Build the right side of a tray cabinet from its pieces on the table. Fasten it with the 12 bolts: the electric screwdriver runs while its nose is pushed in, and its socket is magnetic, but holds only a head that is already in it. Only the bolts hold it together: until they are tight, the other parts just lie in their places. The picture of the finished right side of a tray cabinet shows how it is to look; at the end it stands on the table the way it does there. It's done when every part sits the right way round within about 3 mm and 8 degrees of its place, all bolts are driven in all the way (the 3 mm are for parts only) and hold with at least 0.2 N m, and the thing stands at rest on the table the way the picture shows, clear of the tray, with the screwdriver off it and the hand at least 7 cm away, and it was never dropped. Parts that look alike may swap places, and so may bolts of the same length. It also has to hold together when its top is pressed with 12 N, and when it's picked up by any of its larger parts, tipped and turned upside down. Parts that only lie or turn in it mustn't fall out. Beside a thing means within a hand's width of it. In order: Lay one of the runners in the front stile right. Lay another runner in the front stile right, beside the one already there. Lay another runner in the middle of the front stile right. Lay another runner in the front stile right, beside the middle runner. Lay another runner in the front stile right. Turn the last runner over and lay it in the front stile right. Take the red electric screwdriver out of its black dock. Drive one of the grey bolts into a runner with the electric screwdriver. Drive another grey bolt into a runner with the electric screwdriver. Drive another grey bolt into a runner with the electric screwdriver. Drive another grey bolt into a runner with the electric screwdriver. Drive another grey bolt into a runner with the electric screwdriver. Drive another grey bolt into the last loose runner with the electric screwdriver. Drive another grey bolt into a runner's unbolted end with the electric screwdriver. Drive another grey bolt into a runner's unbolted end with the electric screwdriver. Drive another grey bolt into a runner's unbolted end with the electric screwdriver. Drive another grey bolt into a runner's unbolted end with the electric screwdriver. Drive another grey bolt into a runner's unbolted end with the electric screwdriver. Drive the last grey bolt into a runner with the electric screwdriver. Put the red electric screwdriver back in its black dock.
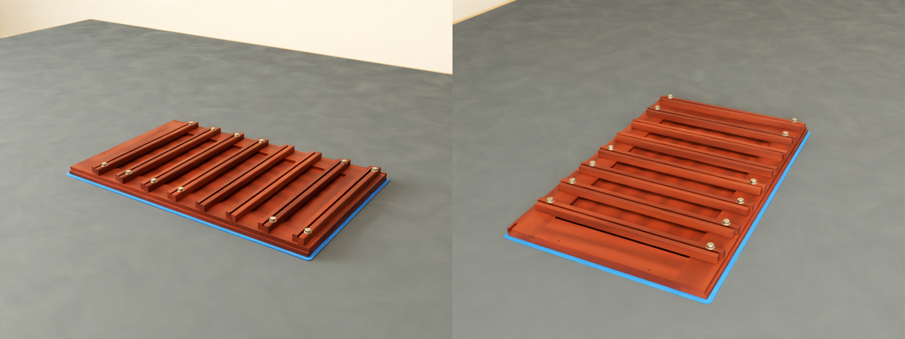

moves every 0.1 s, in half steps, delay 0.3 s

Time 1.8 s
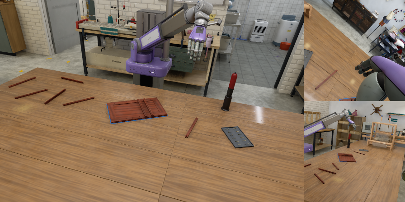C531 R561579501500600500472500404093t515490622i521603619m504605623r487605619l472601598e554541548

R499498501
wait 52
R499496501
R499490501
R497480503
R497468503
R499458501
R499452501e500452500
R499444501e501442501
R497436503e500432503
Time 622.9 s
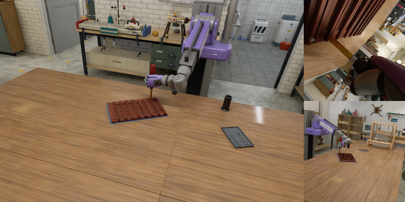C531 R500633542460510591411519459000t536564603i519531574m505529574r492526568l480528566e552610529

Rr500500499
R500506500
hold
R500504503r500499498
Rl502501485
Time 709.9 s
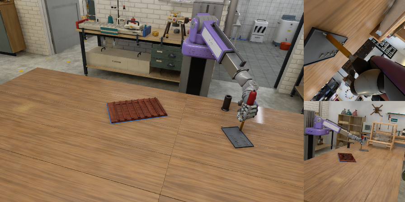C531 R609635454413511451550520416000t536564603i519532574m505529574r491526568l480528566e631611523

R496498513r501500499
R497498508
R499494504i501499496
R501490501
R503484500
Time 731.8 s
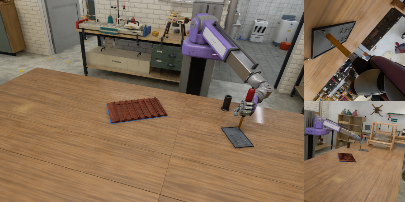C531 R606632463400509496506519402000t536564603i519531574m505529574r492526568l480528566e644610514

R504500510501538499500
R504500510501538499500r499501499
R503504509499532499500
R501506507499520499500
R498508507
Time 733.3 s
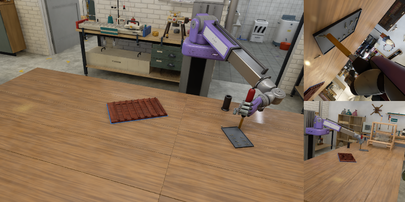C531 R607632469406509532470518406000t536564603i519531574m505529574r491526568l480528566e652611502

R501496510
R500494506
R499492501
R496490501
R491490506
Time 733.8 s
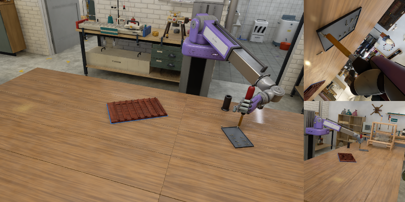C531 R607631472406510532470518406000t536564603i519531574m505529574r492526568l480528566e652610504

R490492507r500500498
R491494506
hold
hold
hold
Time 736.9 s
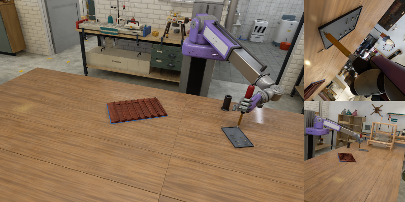C531 R607630473406509532470519406000t536564603i519531574m505529574r492526568l480528566e652609505

R497500503
R500500503
R500500503
R499500501
R497500503
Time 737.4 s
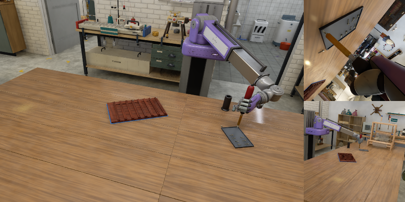C531 R607631473406509532470519406000t536564603i519531574m505529574r491526568l480528566e652610505

hold
R499500501
Rr500500498
R499500501
hold
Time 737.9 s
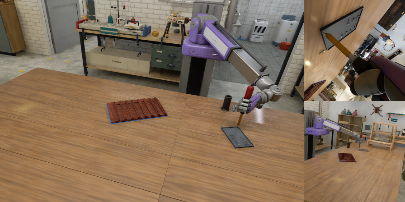C531 R607632474406510532470519406000t536564603i519531574m505529574r491526568l480528566e652610505

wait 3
Rr501500499
hold
hold
R499494501
R497488503
R494486503r499500498
R492486500
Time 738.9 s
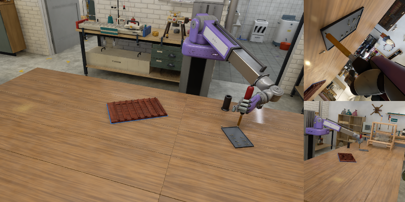C531 R607632473406510532470519406000t536564603i519531574m505529574r492526568l480528566e652610505

hold
hold
hold
Rr500500499
hold
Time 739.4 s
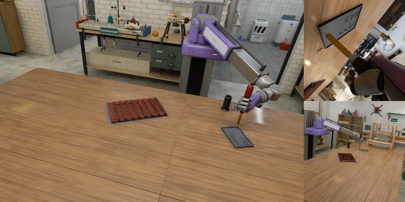C531 R606630473406509532470519406000t536564603i519531574m505529574r492526568l480528566e651609505

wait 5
R497496503
R496490501
R490482501
R470474498499504499500
R449470496499508499500
R421470496500512500500
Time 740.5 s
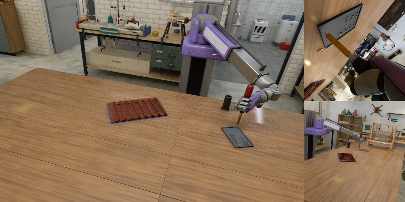C531 R606630473406509532470519406000t536564603i519531574m505529574r492526568l480528566e651608505

R402474500500516500500
R392478504500516500500
R390482507499516499500i502499496
R391484508499516499500
R392484509500516497500
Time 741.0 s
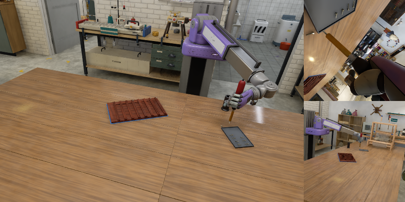C531 R591624473408509539463519409000t536564603i519531574m505529574r492526568l480528566e639603501

R394486511501516499500
R392488515500516500500
R391490519497516500500i501500496
R389488523499514499500
R392488526499514499500
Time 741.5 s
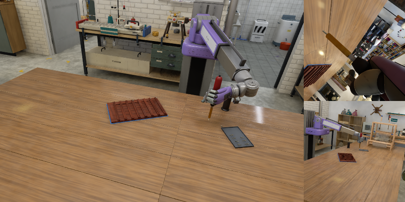C531 R565620475415509552450519416000t536564603i520531574m505529574r492526568l480528566e616600496

R395490529500516500500i500499496
R396494533500516500500
R396494536499516499500
R399496539499516499500
R403498541499516499500
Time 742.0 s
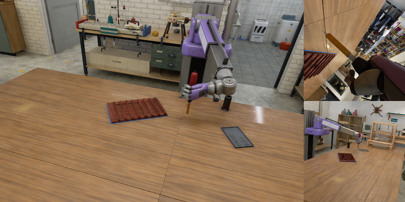C531 R536618482424509565438519424000t536564603i519532573m505529574r492526568l480528566e588599495

R406498546499514499500r499499499
R404496553499516499500
R404496556500516500500
R404496559500516500500
R407500559499514499500
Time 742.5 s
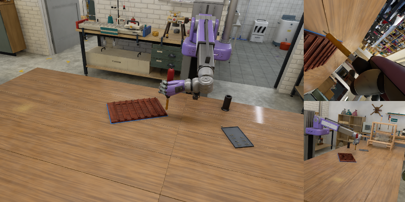C531 R511618492434509575428519434000t536564603i519532573m505529574r491526568l480528566e566598498

R410502559499514499500i501498497r500500498
R411506563499516499500
R415506568499516501500
R418506573497516500500
R421508576499516499500
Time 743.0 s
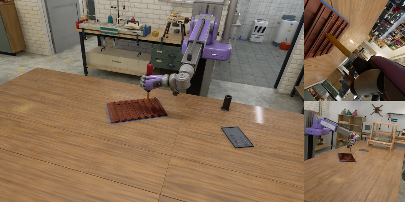C531 R491618505444509582420520443000t536564603i519532573m505529574r491526568l480528566e548599503

R424512574499514499500
R434514564500512500500i501499497
R455518546500508500500
R475524526r500501499
R493522510497502500500
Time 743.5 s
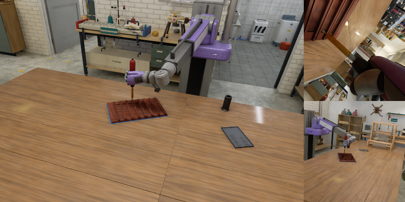C531 R470621523456509589413520455000t536564603i519531574m505529574r491526568l480528566e528601513

R500514503
R503504500
Ri501500497
R501498501
hold
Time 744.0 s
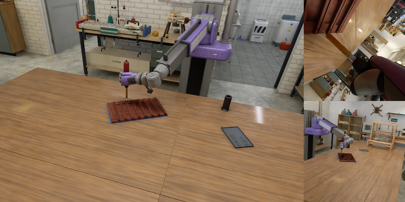C531 R464626530460509591411519459000t536564603i519531574m505529574r492526568l480528566e521606516

hold
Rr501499498
hold
hold
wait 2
Rr499500499
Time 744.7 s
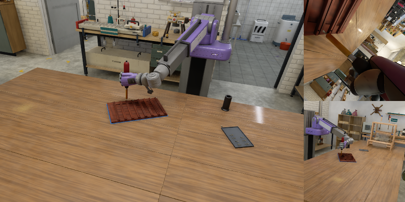C531 R464627530460509591411519459000t536564603i519532574m505529574r492526568l480528566e521606516

hold
R501498504
R503498506500500500500
R504500507
R504500507
Ri500499496
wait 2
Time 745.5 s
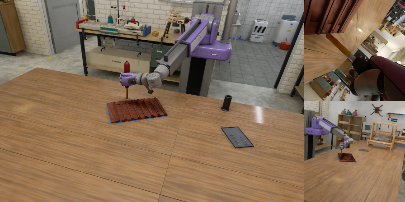C531 R465627530460509591411520459000t536564603i519532574m505529574r492526568l480528566e521606517

hold
Ri501499497
hold
hold
Rr500501498
hold
hold
R500500503
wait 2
R501498501r500500499
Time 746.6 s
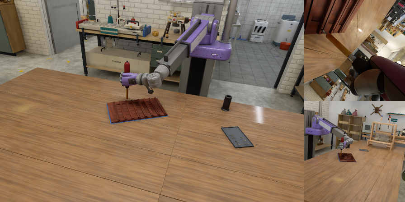C531 R465627531460509591411519459000t536564603i519532573m505529574r492527568l480528566e522606517

hold
R501500501
Rr499499499
Ri502499497
R500498503
R500500503
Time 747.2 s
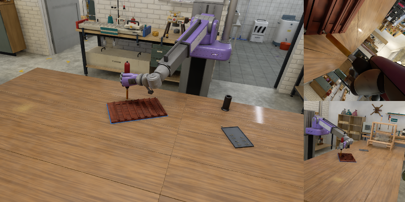C531 R465628531460509591411520459000t536564603i519532573m505529574r492526568l480528566e522607517

hold
hold
Rr500500498
Ri501499497
hold
hold
Ri500499497
hold
R500498500r500500499
R500500500
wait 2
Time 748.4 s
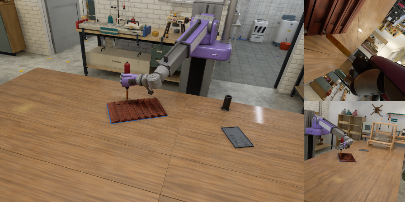C531 R465628531460509591411520459000t536564603i519531574m505529574r491526568l480528566e522607517

hold
R501498501
hold
R501500501
hold
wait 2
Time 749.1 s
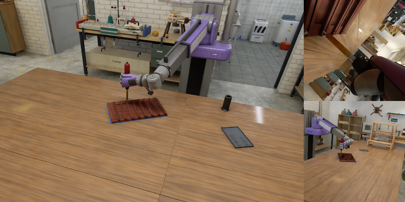C531 R465629531460508591411520459000t536564603i519531574m505529574r492526568l480528566e522608517

R500498503r501500498
hold
R501500501
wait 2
Rr499500499
Ri501499497
R499500501
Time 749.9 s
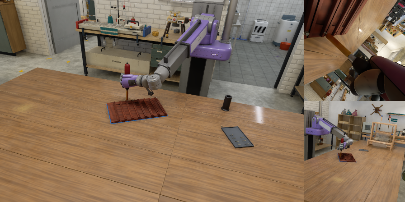C531 R465629531460508591411519459000t536564603i519531574m505529574r492526568l480528566e522608517

hold
hold
hold
R501498501
hold
R501500501
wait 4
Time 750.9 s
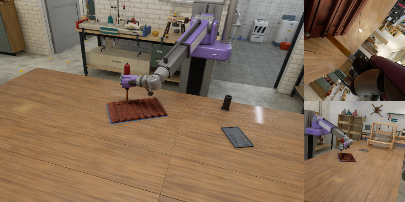C531 R465630531460509591411519459000t536564603i519531574m505529574r492526568l480528566e522609517

hold
hold
hold
Rr500500498
hold
R501498501
R501500501
hold
hold
hold
Ri501499496
R500500500
hold
Rl501501486
hold
hold
hold
Rl502501486
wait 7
Rl503501486
Rr500500499
hold
R501500501
R500502503l502501486
hold
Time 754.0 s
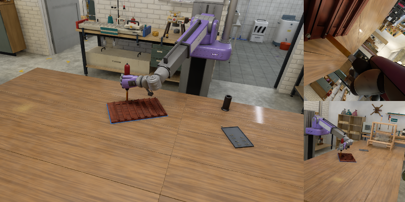C531 R465631531460509591411519459000t536564603i519531574m505529574r492526568l480528566e522609517

R500504500
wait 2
R500502503
hold
R499504501
R500504500501500501500
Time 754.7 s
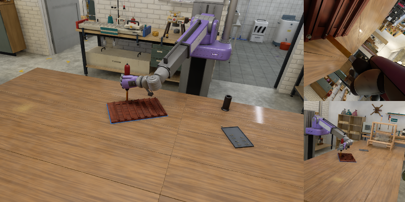C531 R465631531460510591411519459000t536564603i519531573m505529574r492526568l480528566e522610517

hold
hold
hold
R499504501
hold
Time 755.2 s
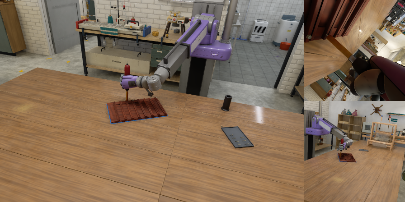C531 R465631531460510591411519459000t536564603i519531573m505529574r492526568l480528566e522610517

hold
R501504501
hold
Rl502501486
R499504501
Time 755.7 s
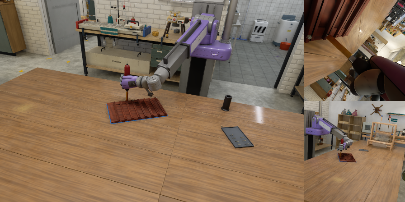C531 R465632531460510591411519459000t536564603i519531573m505529574r492526568l480528566e521610517

hold
Rr500499498
R501504501
hold
hold
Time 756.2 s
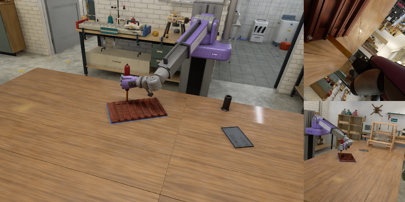C531 R465632531460510591411519459000t536564603i519531573m505529574r492526568l480528566e521610517

hold
Rr500500498
hold
hold
R499504501
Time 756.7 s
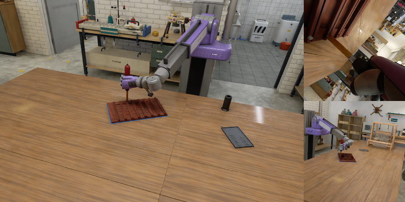C531 R465632531460510591411519459000t536564603i519531573m505529574r492526568l480528566e522610517

Rr500501499
hold
R500504500
hold
hold
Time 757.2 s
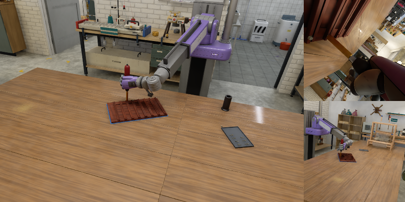C531 R465632531460510591411519459000t536564603i519531573m505529574r491526568l480528566e521611517

R501504501
Ri502499497
hold
R499504501
Rr501500498
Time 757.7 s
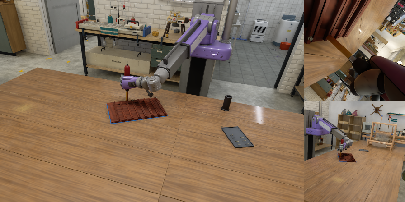C531 R465632531460510591411519459000t536564603i519531573m505529574r491526568l480528566e521611517

hold
R501504501i501499496
Rr500499498
R500506500
Ri500499496
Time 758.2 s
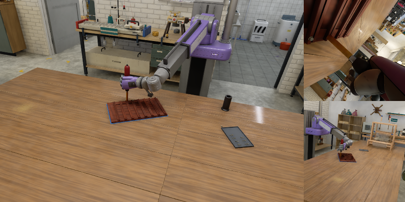C531 R465633531460510591411519459000t536564603i520531574m505529574r492526568l480528566e521611517

hold
hold
Rr500500498
hold
hold
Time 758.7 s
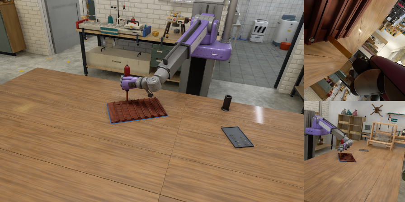C531 R465633531460510591411519459000t536564603i519531574m505529574r492526569l480528567e521611517

hold
hold
hold
Rl503501485
hold
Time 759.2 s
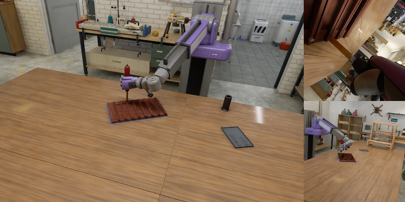C531 R465633531460510591411519459000t536564603i519531573m505529574r492526568l480528566e521611517

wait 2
R501502501
R499498501501500499500i501499497r499501498
R494498503500500494500
R487500504500500489500
R484502504499500484500
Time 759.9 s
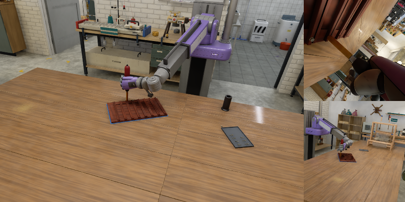C531 R465633531460510591411519459000t536564603i519531573m505529574r492526568l480528566e521611517

R483504505497500483500
R484504504497500483500r500500498l502501485
R484504504496500482500
R484506504495498483500
R486508505495498483500r501500498
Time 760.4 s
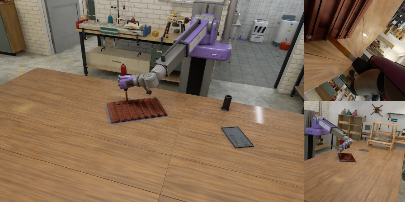C531 R462633532462516591413528459000t536564603i519531574m505529574r491526568l480528566e518607518

R486510505496500482500
R483510505496500482500
R483510505496500482500
R484510504495500483500
R487508504496500484500i501500496
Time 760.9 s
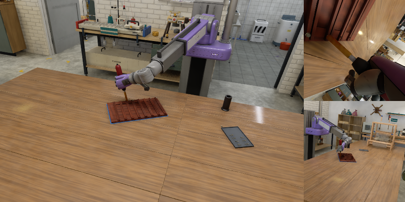C531 R458636533465526590419540457000t536564603i519531574m505529574r492526568l480528566e510602520

R490506504496500487500l503501485
R494500503499500493500
R499494501
R499488499r500499499
R496484499
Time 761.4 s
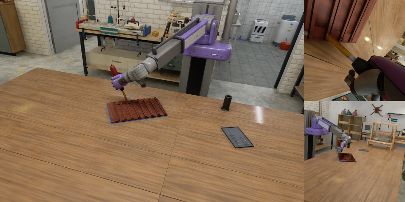C531 R455638533469534589425548455000t536564603i519532573m505529574r492526568l480528566e505599521

R497486500r499499499
Ri501499497
R501496501r499500498
hold
Rl502501485
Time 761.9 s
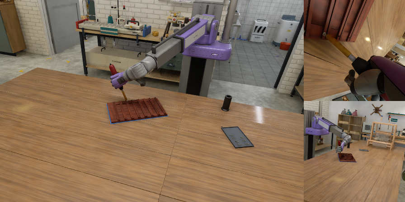C531 R454636533469533589425548456000t536564603i519532574m505529574r491526568l480528566e504597520

hold
hold
hold
Rr500501498
hold
hold
hold
Ri501498496
hold
hold
hold
Rr501500498
hold
hold
hold
Rl502501484
hold
Ri501499496r499499498
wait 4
Rr500500499
hold
hold
Ri501500497
hold
hold
hold
Rr500501498
hold
R501496499
R507494487499494501500
R515490472499488501500
R529484450499478504500
R539478431500470506500i500499496
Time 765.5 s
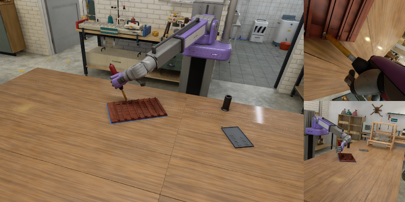C531 R454636533469533589425548456000t536564603i519532574m505529574r492526568l480528566e504597520

R550476419498464507500
R552476416498462507500r500500498
R558476416497462508500
R564478416497462508500
R567480419496462507500r500499499
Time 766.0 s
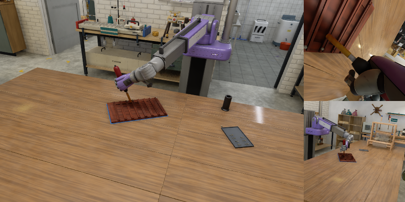C531 R461632519451531581433546442000t536564603i519532573m505529574r492526568l480528566e516596515

R566482422496462507500
R572484425496464507500i501499497
R578488428497464506500
R582490429496464504500
R582492432494464506500
